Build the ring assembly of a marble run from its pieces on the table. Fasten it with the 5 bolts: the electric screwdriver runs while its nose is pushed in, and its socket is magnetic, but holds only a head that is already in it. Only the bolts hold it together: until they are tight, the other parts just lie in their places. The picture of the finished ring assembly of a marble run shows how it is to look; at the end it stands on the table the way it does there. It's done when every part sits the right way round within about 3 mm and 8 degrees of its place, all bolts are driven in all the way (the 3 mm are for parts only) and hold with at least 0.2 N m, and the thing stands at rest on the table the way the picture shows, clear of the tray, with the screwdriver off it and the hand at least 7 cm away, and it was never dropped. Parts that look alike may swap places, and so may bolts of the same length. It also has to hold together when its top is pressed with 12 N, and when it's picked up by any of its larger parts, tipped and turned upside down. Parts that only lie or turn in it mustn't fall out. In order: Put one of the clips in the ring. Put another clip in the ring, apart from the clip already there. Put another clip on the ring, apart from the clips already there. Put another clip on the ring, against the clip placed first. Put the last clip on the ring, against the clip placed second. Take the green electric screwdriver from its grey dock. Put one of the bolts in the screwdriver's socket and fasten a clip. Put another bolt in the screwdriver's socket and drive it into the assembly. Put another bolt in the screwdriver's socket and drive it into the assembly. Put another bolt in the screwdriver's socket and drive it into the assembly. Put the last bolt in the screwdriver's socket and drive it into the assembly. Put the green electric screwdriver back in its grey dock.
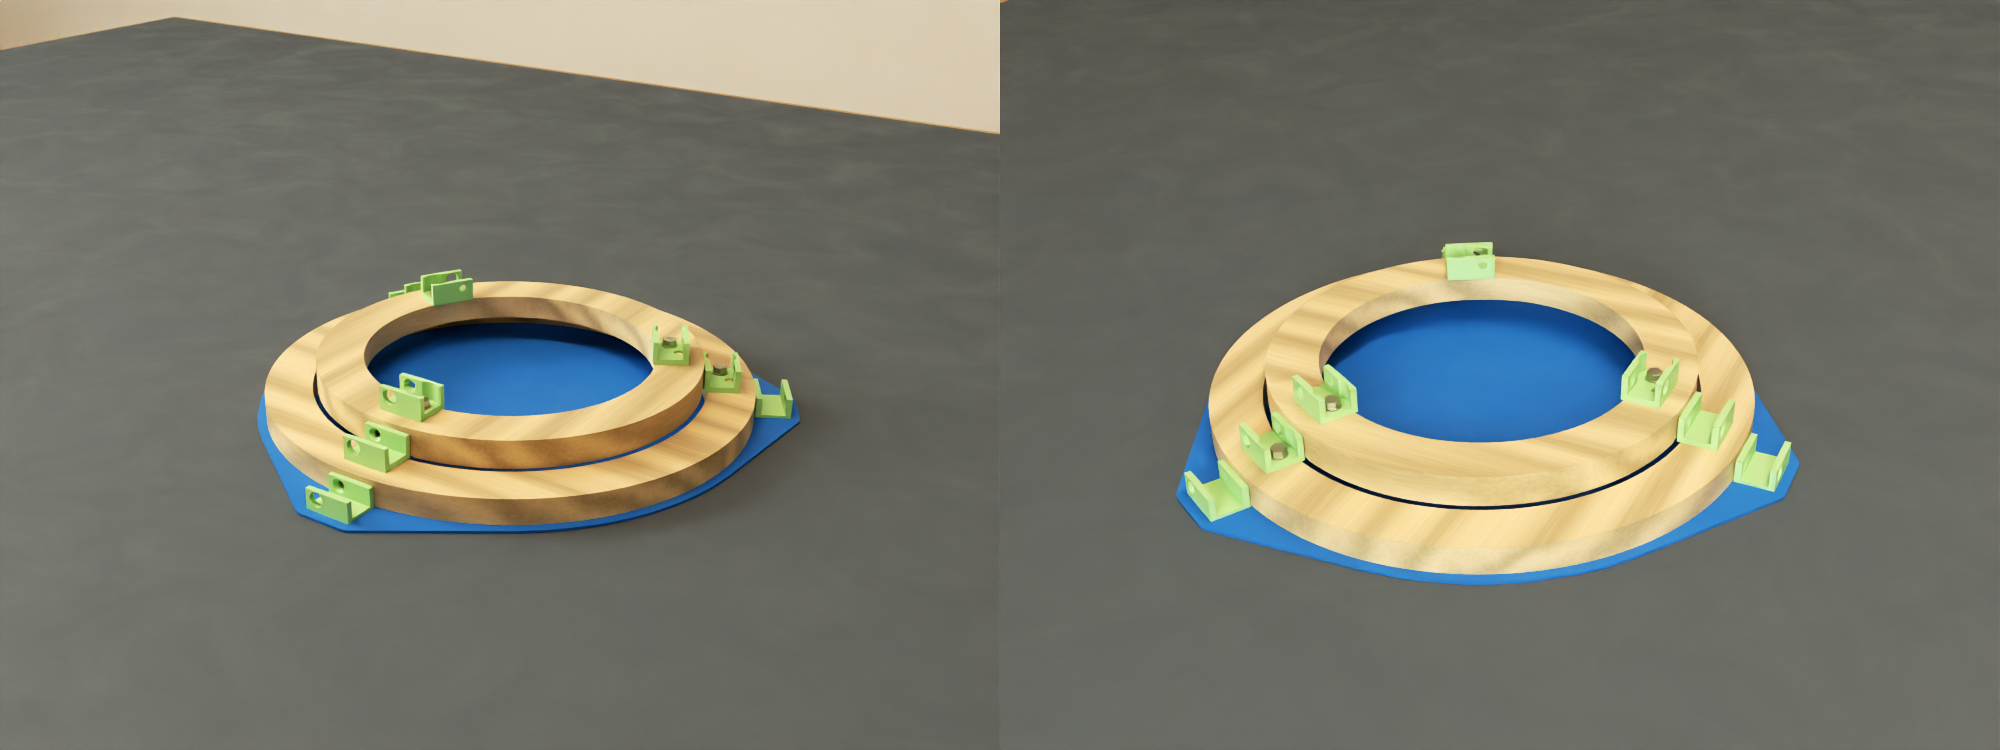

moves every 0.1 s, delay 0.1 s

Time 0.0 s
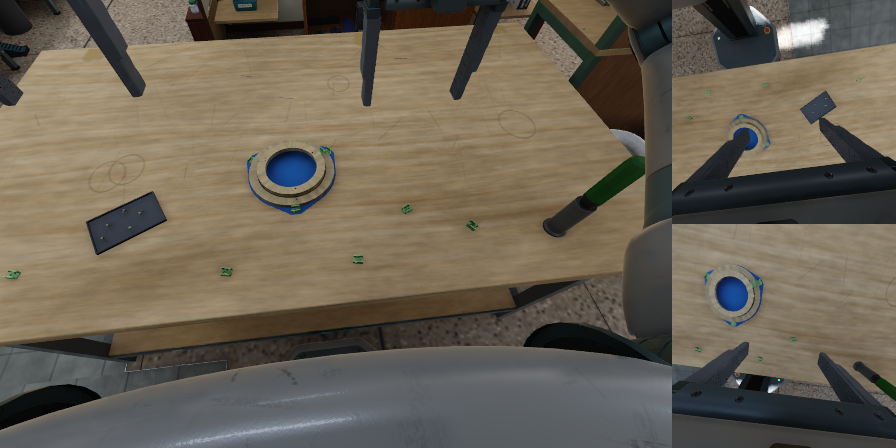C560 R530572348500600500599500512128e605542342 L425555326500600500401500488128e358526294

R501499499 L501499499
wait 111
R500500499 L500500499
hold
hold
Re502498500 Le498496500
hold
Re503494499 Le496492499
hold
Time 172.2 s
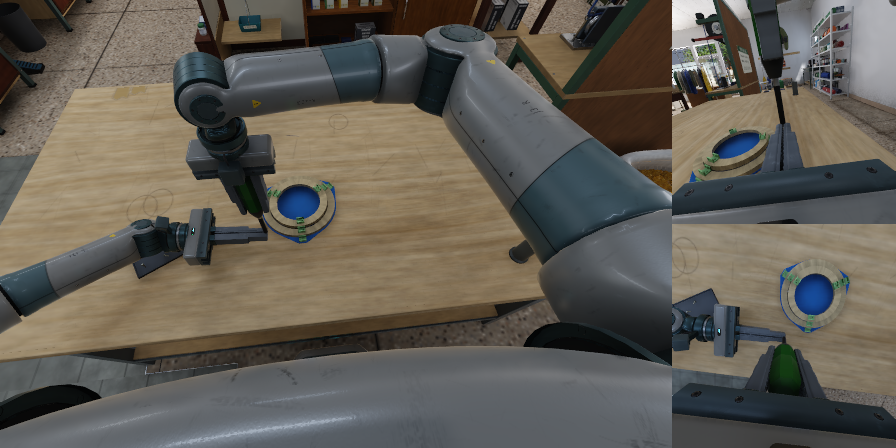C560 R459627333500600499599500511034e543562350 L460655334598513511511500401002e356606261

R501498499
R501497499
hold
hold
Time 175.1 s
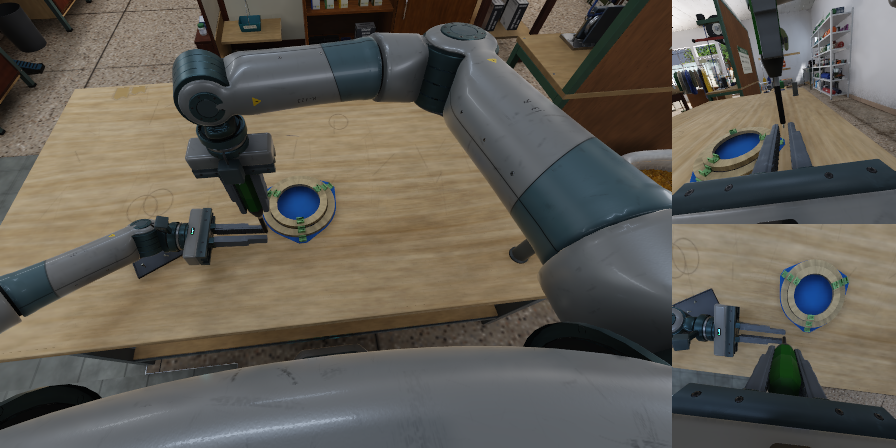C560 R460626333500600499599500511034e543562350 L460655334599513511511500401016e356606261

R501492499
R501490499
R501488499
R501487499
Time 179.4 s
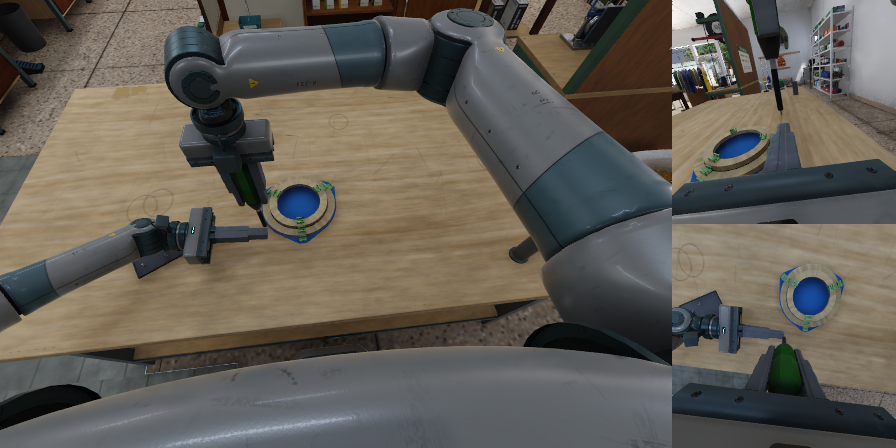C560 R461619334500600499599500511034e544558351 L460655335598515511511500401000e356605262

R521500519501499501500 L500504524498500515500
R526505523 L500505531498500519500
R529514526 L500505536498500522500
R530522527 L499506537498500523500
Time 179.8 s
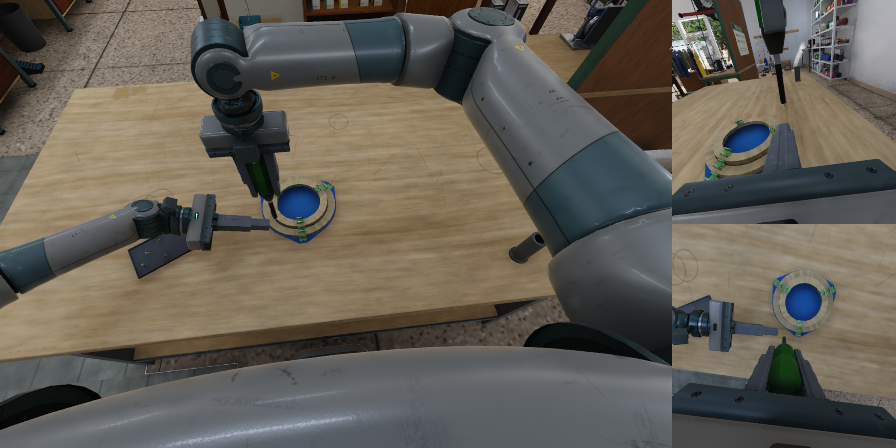C560 R468621341499600500599501512034e553559352 L460657344594534510511500401000e356598272

R528529524 L499508534498499522500
R525532520 L500511529498499519500
R519531514 L503512522499499514500
R515527510 L506513515499500509500e512491526
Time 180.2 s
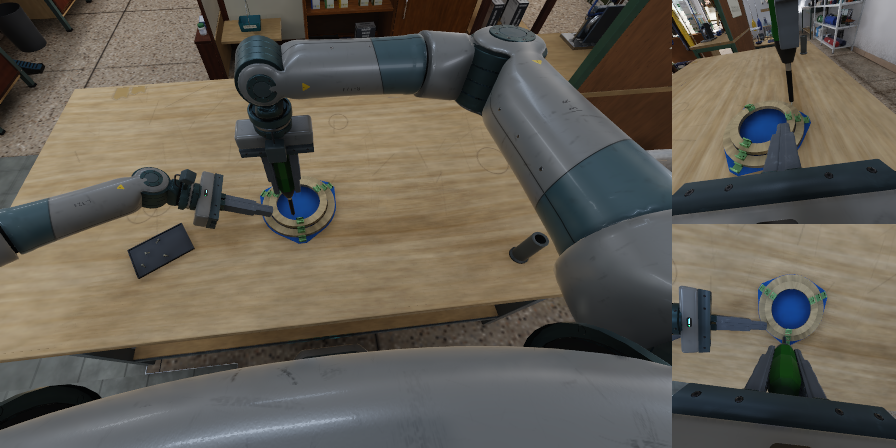C560 R476632349499600500599501512034e561565351 L459661354584553510512500401000e358589284

R509521506 L508512508500500506500
R505516502 L508512504500500503500
R502510500 L507509501
R502506499 L506506500
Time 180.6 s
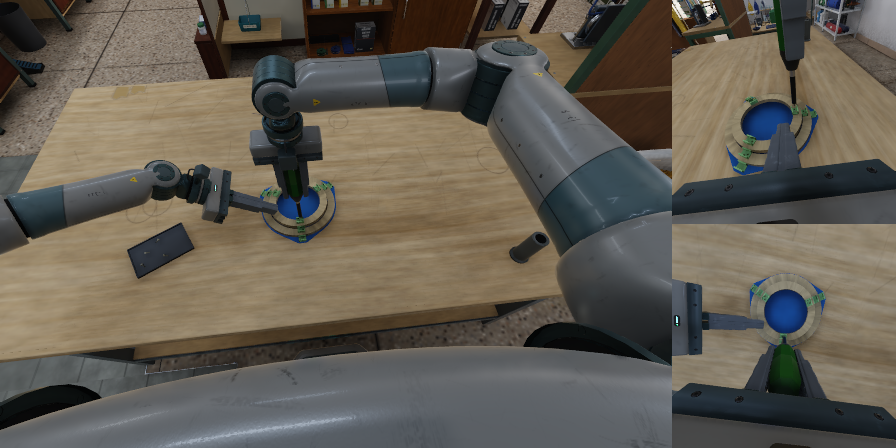C560 R478639351499600500599501512034e563568350 L462665357581557509511500401000e361589289

L504503499
hold
hold
hold
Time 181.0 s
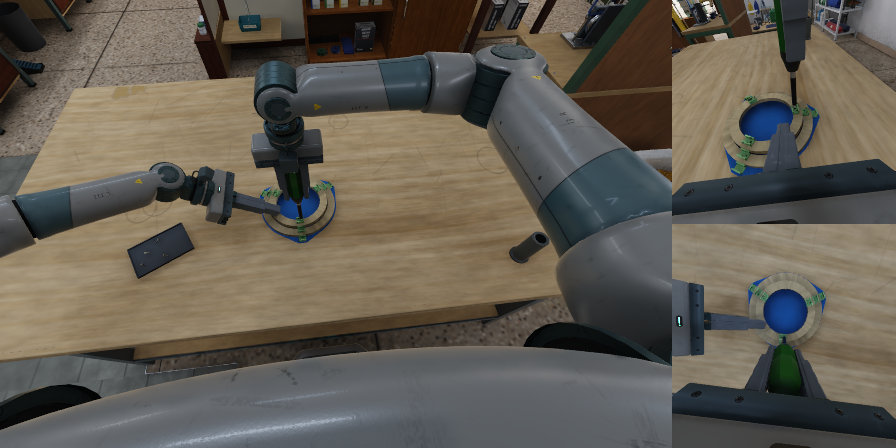C560 R478639351499600500599501512034e564569350 L462666357581557509512500401000e361589289

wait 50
R501499499 L501500499
L501502499
R501500500 L501503499
R501500500 L501503500
R501500499 L501502500
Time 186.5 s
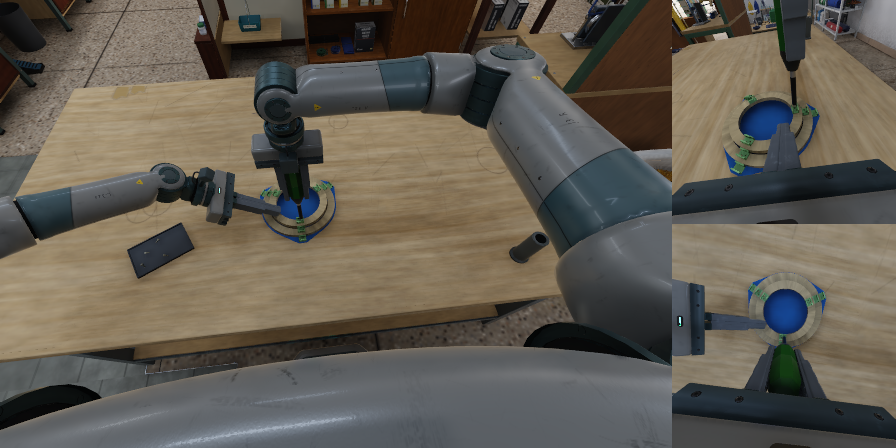C560 R478640351499600500599501512034e564569350 L462666357581557509512500401000e362590289

R501500499 L501501499
R501500499 L501501499
R501501499
R502502499 L501501499
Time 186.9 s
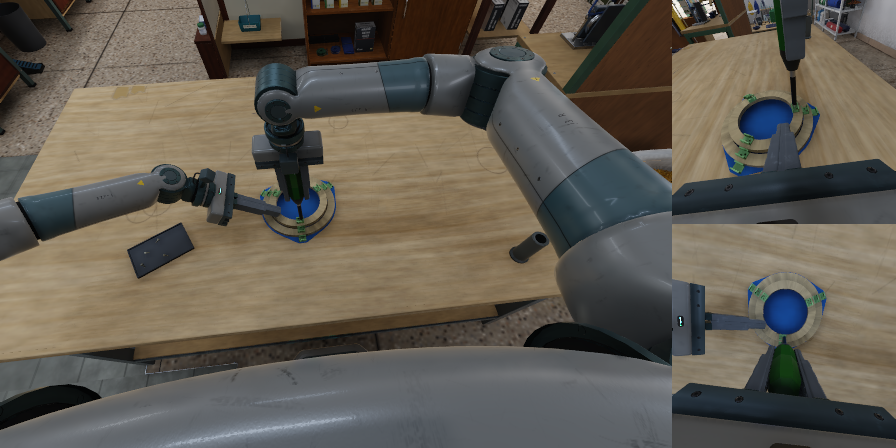C560 R478641351499600500599501512034e564570350 L462667357582557509512500401000e362590289

R502502499
R502504499
R501505499
R501505499
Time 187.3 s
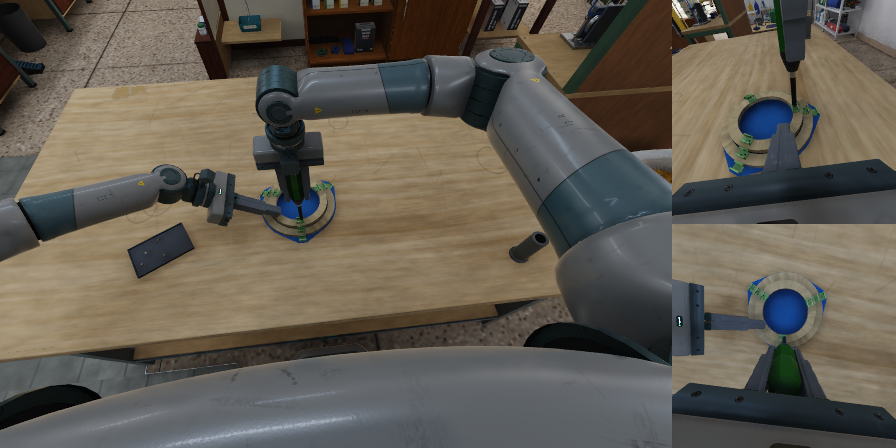C560 R478642351499600500599501512034e564570350 L462667357582557510512500401000e362591290

R500504499
R500502499
hold
R501502499
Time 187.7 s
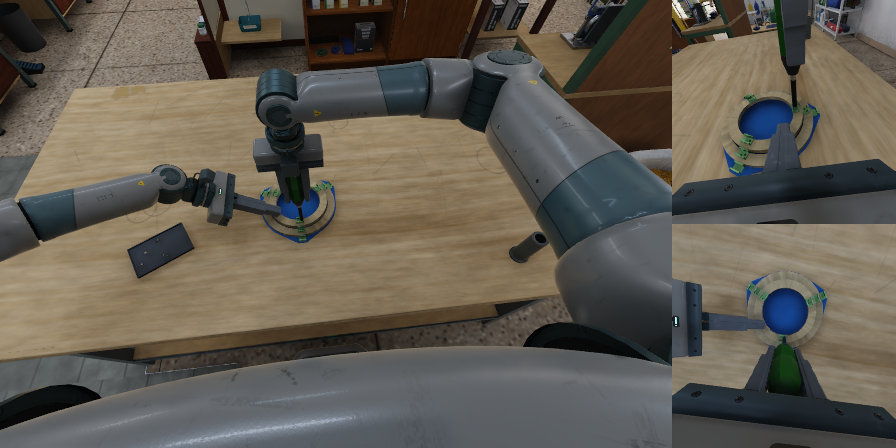C560 R478642351500600501599500512034e563571350 L462667357582557510512500401000e362591290

R501503499
hold
R501503499
hold
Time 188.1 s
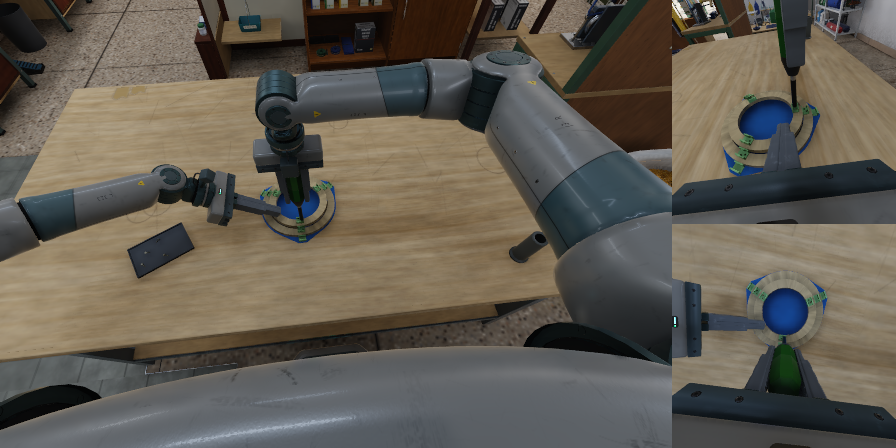C560 R478643351500600501599500512034e563571350 L462667357582557510512500401000e362591290

hold
hold
hold
hold
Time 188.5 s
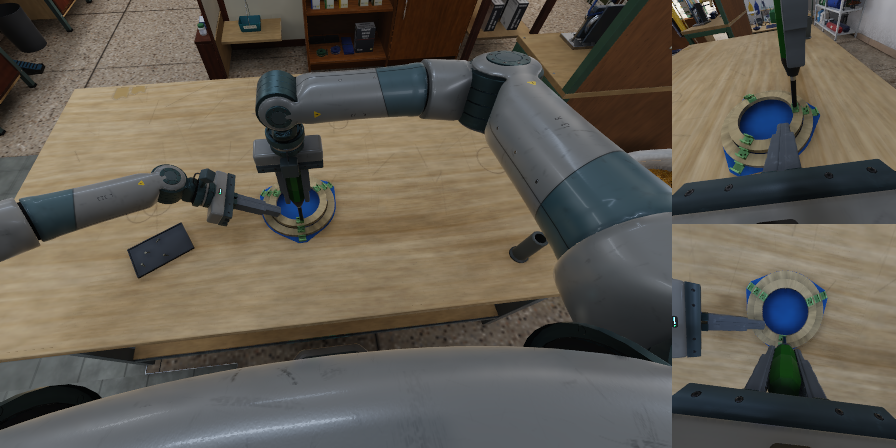C560 R478643351500600500599500512034e563571350 L462667357582557510512500401000e362591290

R501503499
hold
hold
hold
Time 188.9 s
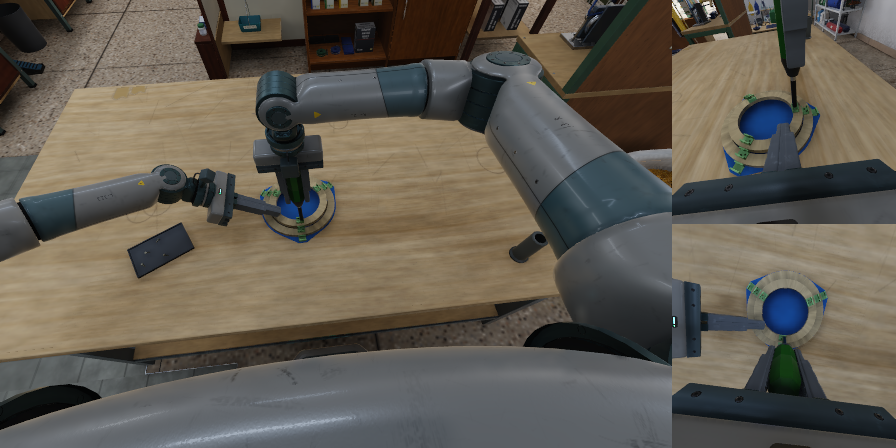C560 R478643351500600500599500512034e563571350 L462667357582557510512500401000e362591290

R502503499
hold
R501503500
hold
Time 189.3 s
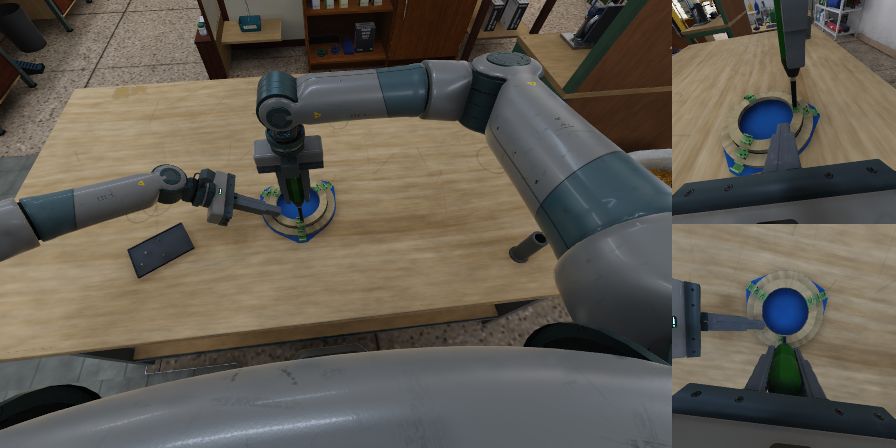C560 R478643351499600500599501512034e564571350 L462667357582557510512500401000e362591290

hold
hold
hold
hold
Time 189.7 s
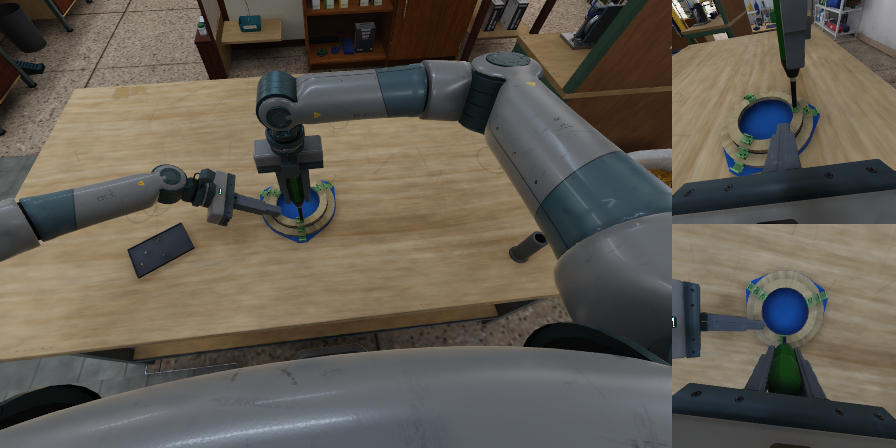C560 R478643351500600500599500512034e563571350 L462667357582557510512500401000e362591290

hold
R501503499
hold
hold
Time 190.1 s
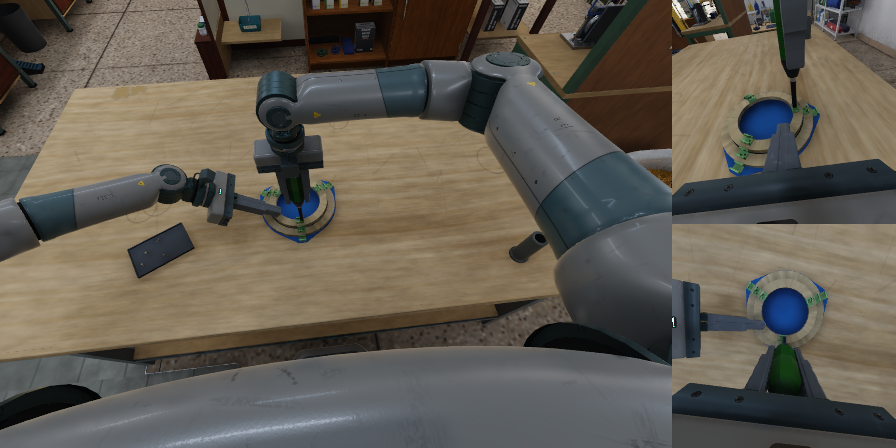C560 R478643351500600500599500512034e563571350 L462667357582557510512500401000e362591290

hold
hold
R501503499
hold
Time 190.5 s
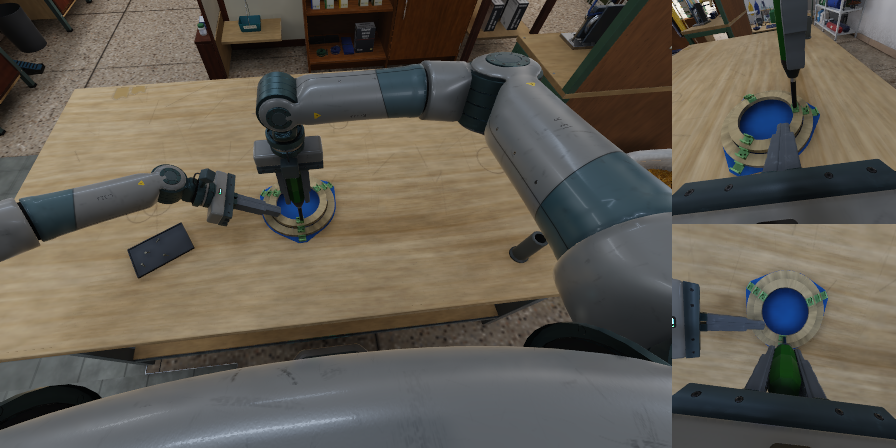C560 R478644351500600500599500512034e563571350 L462667357582557510512500401000e362591290

hold
hold
hold
hold
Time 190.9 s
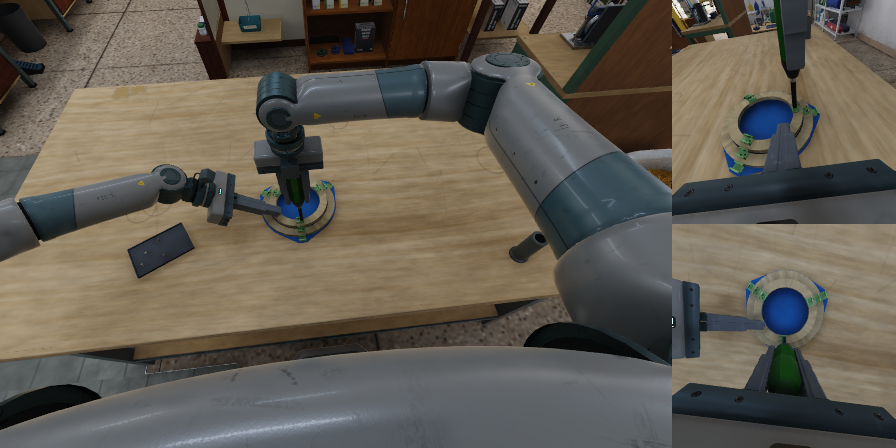C560 R478644351500600500599500513034e563572350 L462667357582557510512500401000e362591290

hold
hold
hold
hold
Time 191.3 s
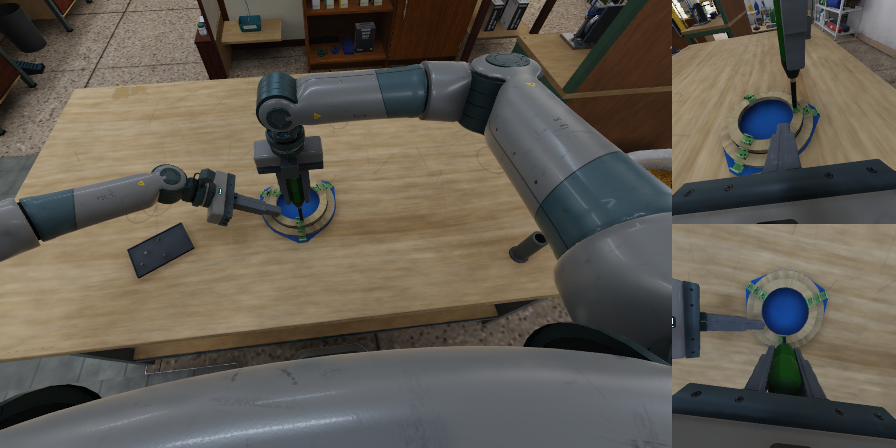C560 R478644351500600500599500512034e563572350 L462667357582557510512500401000e362591290

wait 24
R501501499 L500501499
R501499499
R502498499
R502495499
R502491499
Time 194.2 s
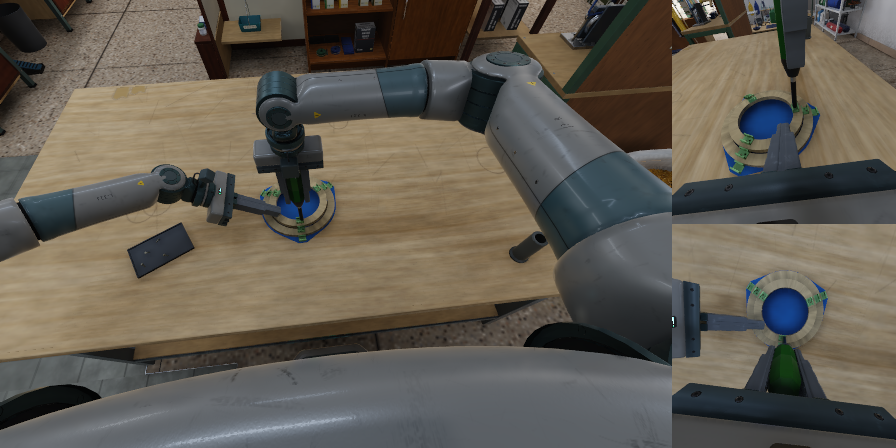C560 R478643351499600500599501512034e564571350 L462667357582557510512500401000e362591289

R502486499 L501501498
R501479500
R501476500
R500478499
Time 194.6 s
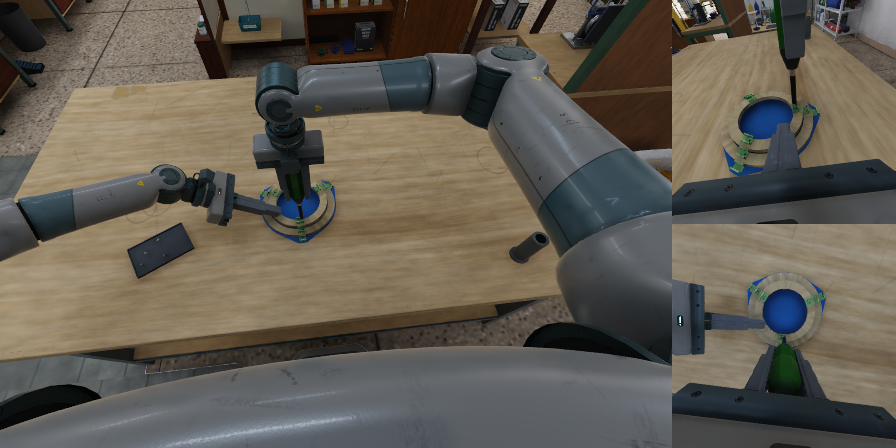C560 R478637351499600500599501512034e564568350 L462667357582557510512500401000e362591289

R501482498 L501500499
R501487498 L500498499
R501491498 L497494498
L493488498
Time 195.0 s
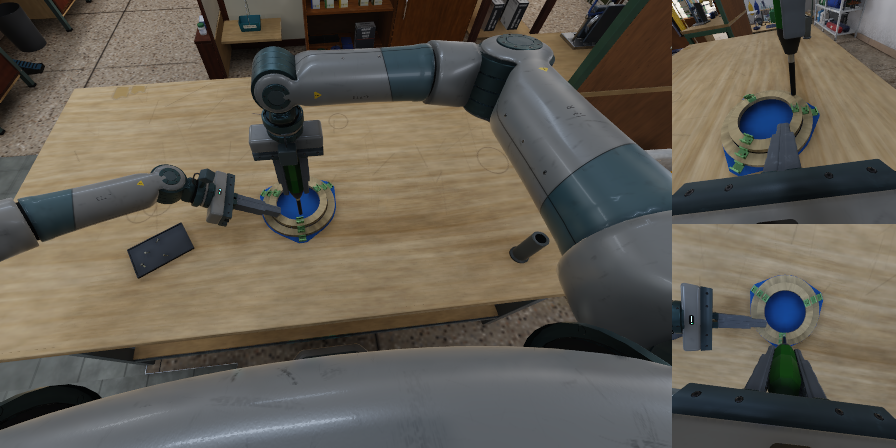C560 R478634351499600500599501512034e564566351 L462667357582557509512500401000e361590289

L485481497500500501500
L477477496499499502514
L467477494496498504510
L457480491493495508500
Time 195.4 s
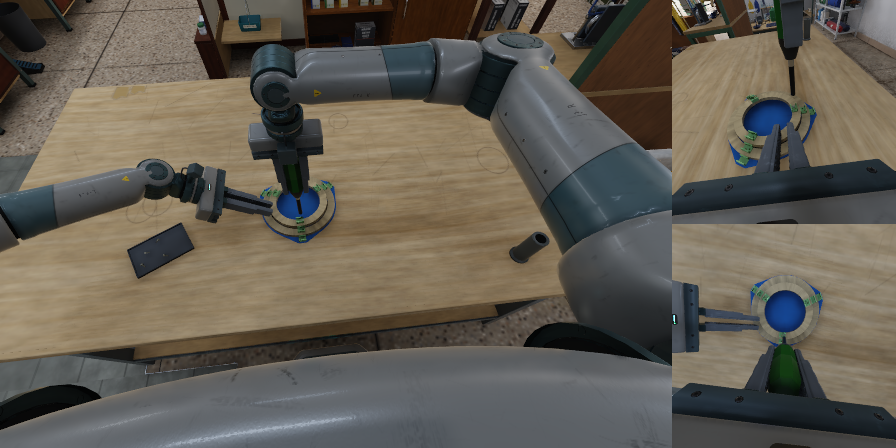C560 R478633350499600500599501512034e564565351 L455660356580559510513499401010e357584286

L448487487488492512500
L440495485485489517500e481456489
L436501482482485521500
L433504480481482524500
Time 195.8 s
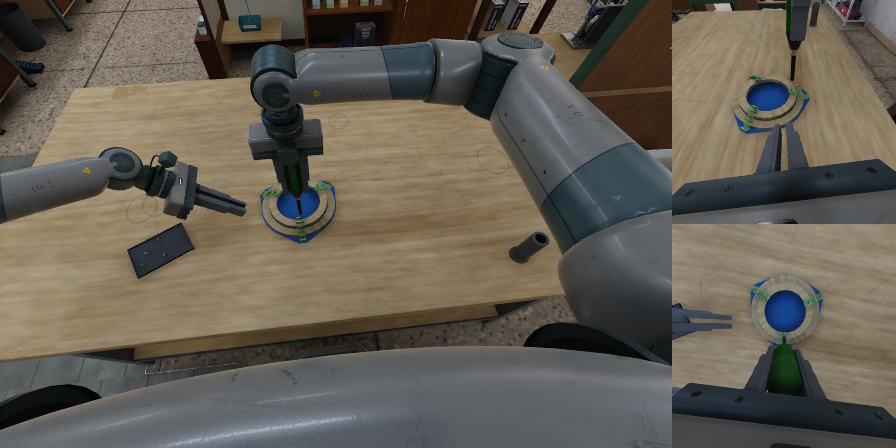C560 R478634350499600500599501512034e564566351 L434659351566575508528485405010e350571281

L431508478481480526500
L430510478482478527500
L429510480484477527500
L428508481486476528500e495475495
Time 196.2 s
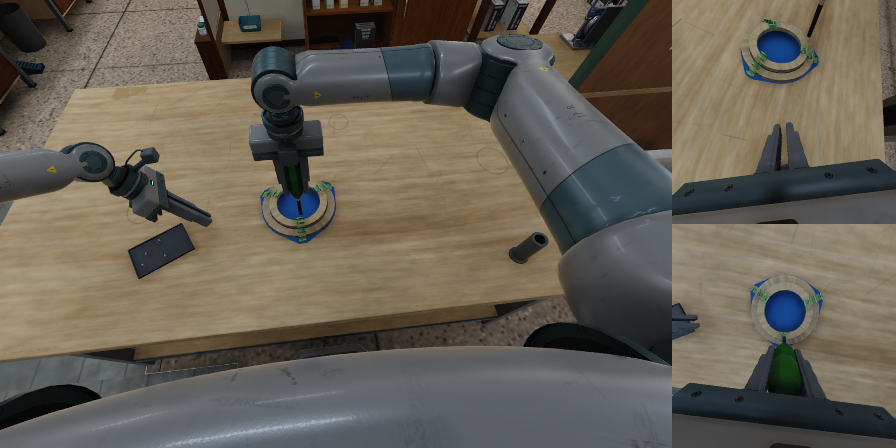C560 R478634350499600500599501512034e564566351 L410662344539592504556480420010e346560277

L428506482488476527500
L430506482490476527500
L438508483493479524500
L450511486495482520500e501495502
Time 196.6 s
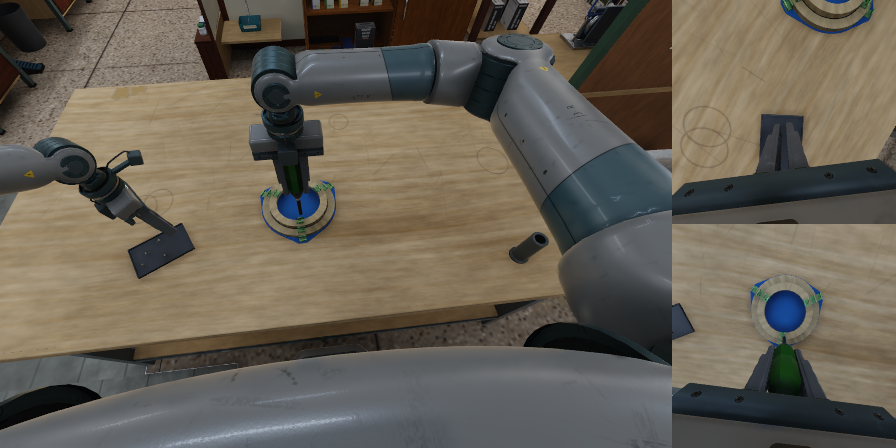C560 R478634351499600500599501512034e564566351 L390664339514599501577490437010e344554274

Re499503500 L465512489497487515500
L479512493498492510500e504501508
L489511495499496506500
L495507497
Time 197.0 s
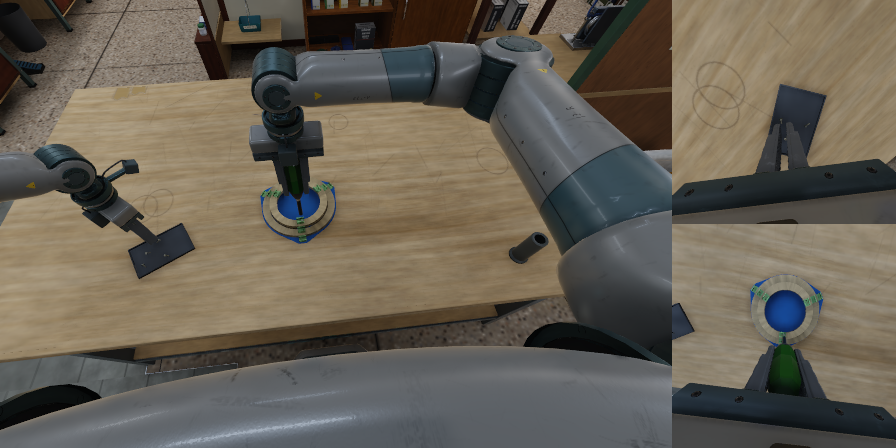C560 R479635350499600500599501512034e564567351 L380669336501600499585499447010e344555275

hold
hold
L501499499
hold
hold
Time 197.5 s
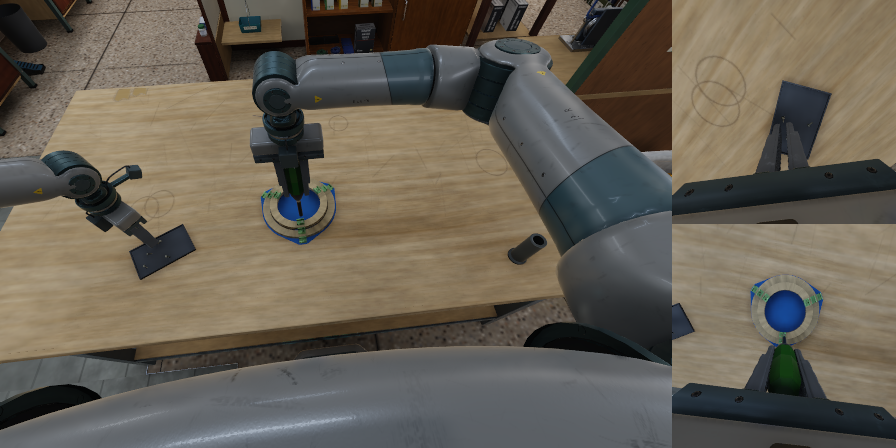C560 R479636350499600500599501512034e564567351 L380671336500600499585500447010e344556275

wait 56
L501499499500500500503
R497494495 L501501499
R490488487 L501504499500500500496
R479478476 L501507500501500501500
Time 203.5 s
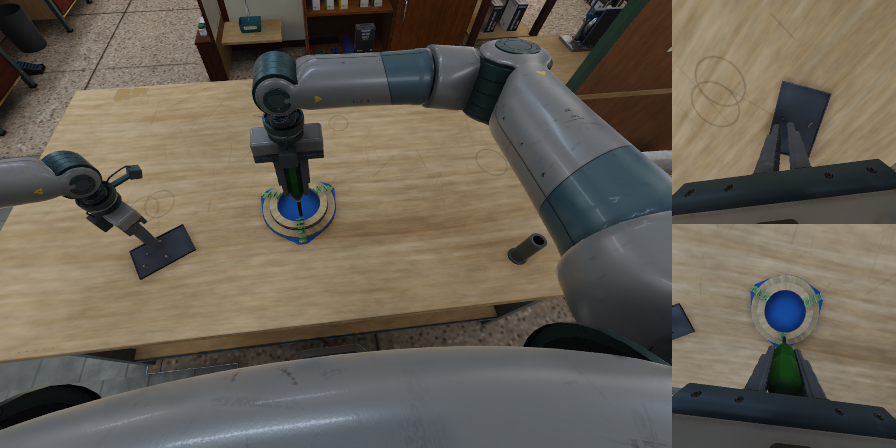C560 R477635349499600500599501512034e563567351 L380672336500600499585500447009e344557275

R469469466 L501508500
R465465460 L500508499
R465467459500501500500 L500506499
R474477467 L501505499
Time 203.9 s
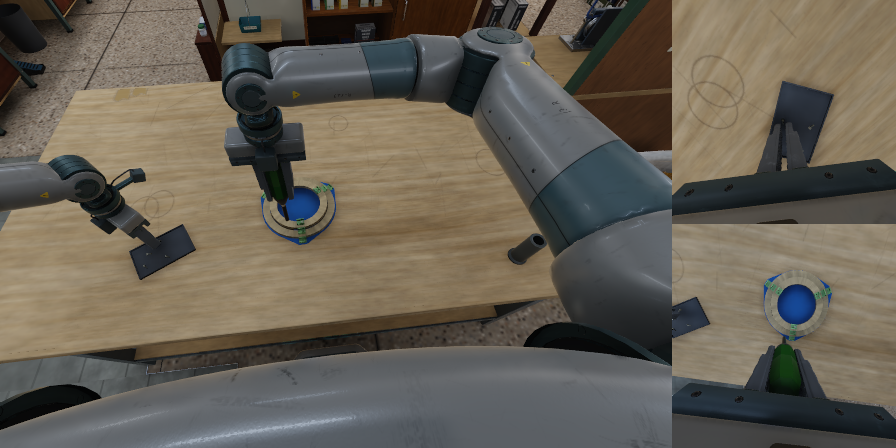C560 R468626340499600501599501512034e551561351 L380675336499600499585501447008e345558276

R485491480 L501504500
R495500491 L501503500
L501502500
L502501500
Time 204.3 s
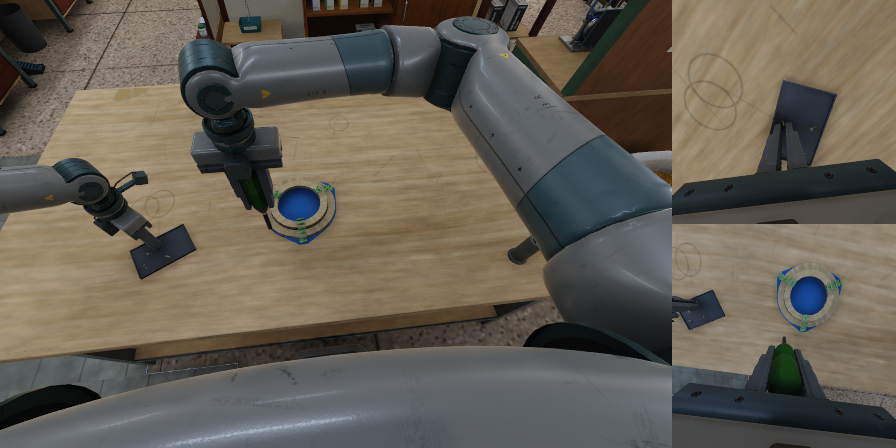C560 R463623333499600500599501511034e546561351 L380676336499600499585501447008e346559277

L502501499
hold
hold
L501499499500500500503
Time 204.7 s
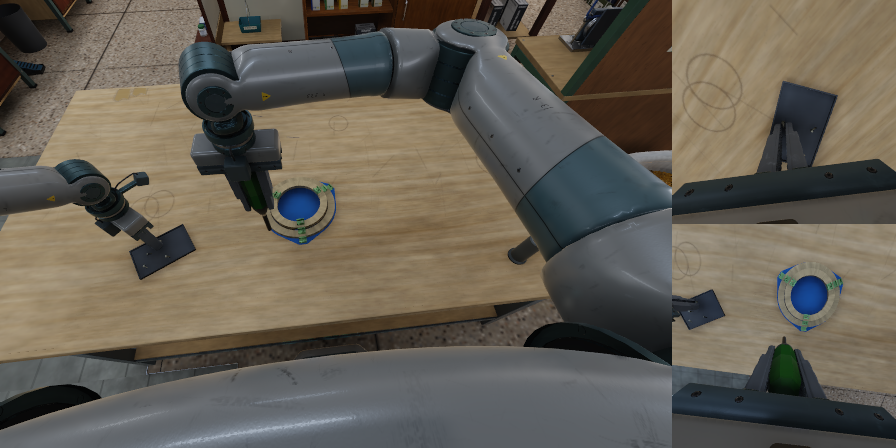C560 R462623333499600500599501511034e546561351 L380677336499600500585501447008e346559277

L501499499500500500503
L501499499500500500496
hold
L501499499500500500495
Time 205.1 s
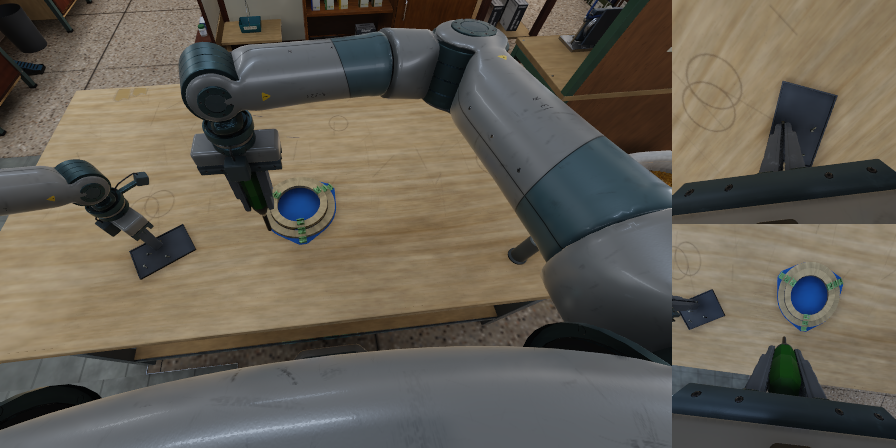C560 R462623333499600500599501511034e546561351 L380677336499600500585501447004e346559277

hold
hold
hold
hold
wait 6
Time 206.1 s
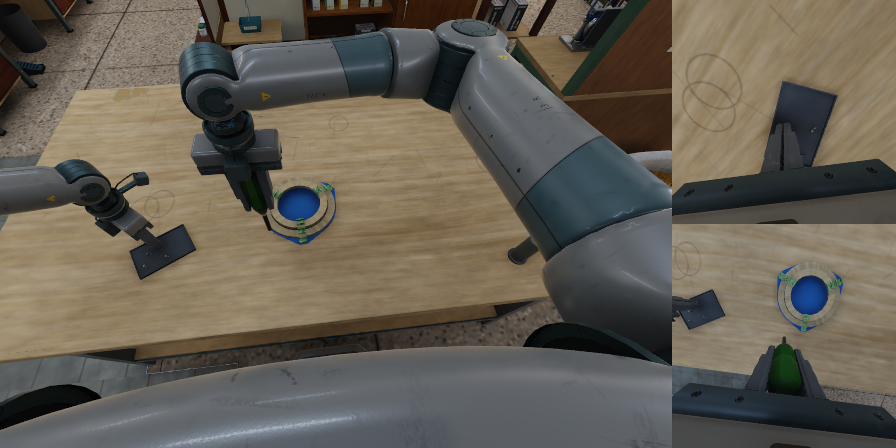C560 R462623333499600500599501511034e546561350 L380677336499600499585500447002e346559277

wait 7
L501498499
L501495499
L502492499500500499500
L505487500501501497500
L513484499501504493500
L523482498502508488500
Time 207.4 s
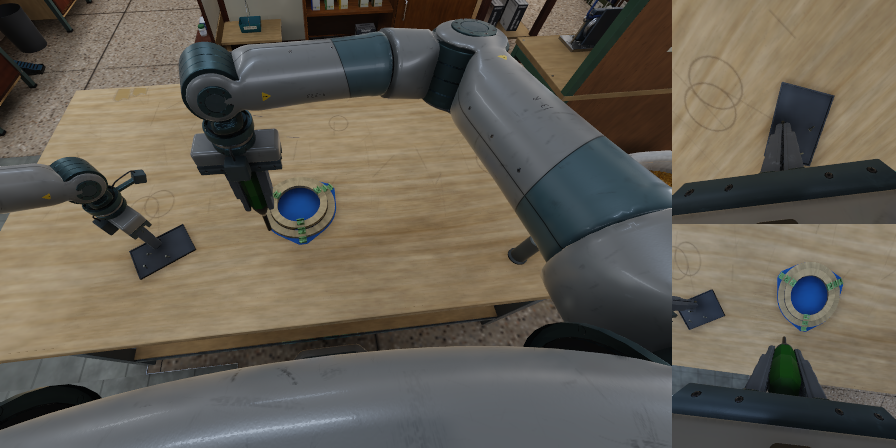C560 R463623333499600500599501511034e546561350 L381674336502600500584498446002e345558275

L535483497503511482500
L546485496506515475500
L555489496508518470500e495510485
L561492496511520467500
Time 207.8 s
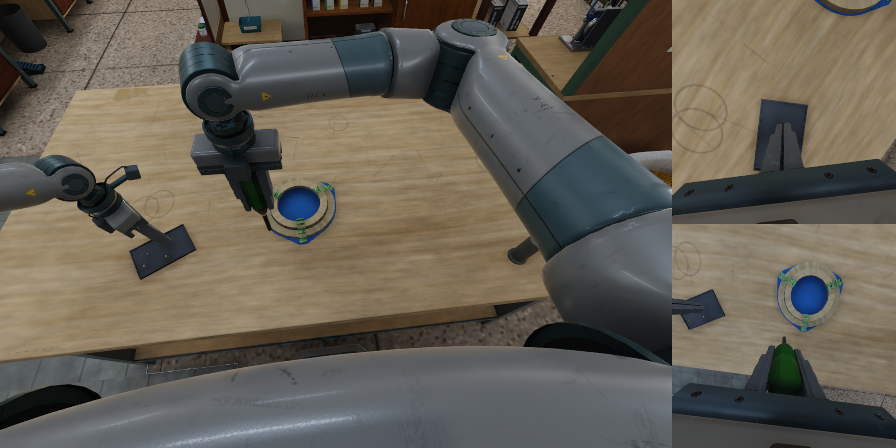C560 R462623333499600500599501511034e546561350 L395670335527596502572482433002e343559270

L565492497513519466500
L567491498516518466500
L566489497518517466500
L564487497520516466500
